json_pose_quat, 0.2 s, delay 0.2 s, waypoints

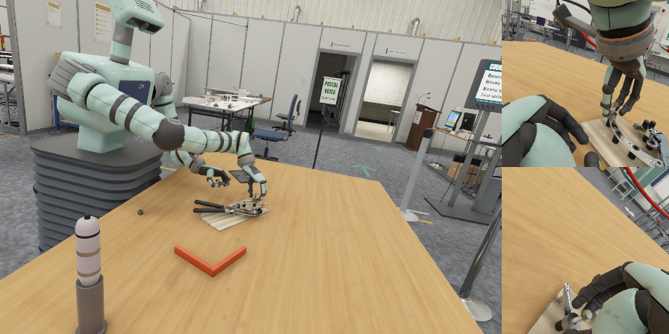R 610 -14 45, 0 0 -100, 87 -50 0, 22, tips 13 22 104, 20 56 106, 5 57 106. L 487 -16 53, 61 -61 -50, -70 -71 0, 5, tips 15 -27 90, 15 -52 91, 5 -37 62. Base. Camera 739 -945 449, -16 94 -30, 97 21 14
{"right": {"position": [0.610, -0.014, 0.045], "rotation": [0.001, 0.865, 0.502, -0.001], "gripper": 0.022, "thumb": [0.013, 0.022, 0.104], "index": [0.020, 0.056, 0.106], "middle": [0.005, 0.057, 0.106]}, "left": {"position": [0.487, -0.016, 0.053], "rotation": [0.189, 0.802, -0.330, 0.461], "gripper": 0.005, "thumb": [0.015, -0.027, 0.090], "index": [0.015, -0.052, 0.091], "middle": [0.005, -0.037, 0.062]}, "base": [0.000, 0.000, 0.000]}

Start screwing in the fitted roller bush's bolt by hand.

{"right": {"position": [0.611, -0.014, 0.039], "rotation": [0.001, 0.865, 0.503, 0.000], "middle": [0.005, 0.056, 0.105]}, "left": {"rotation": [0.190, 0.804, -0.329, 0.456], "gripper": 0.004}, "base": [0.000, 0.001, 0.000]}
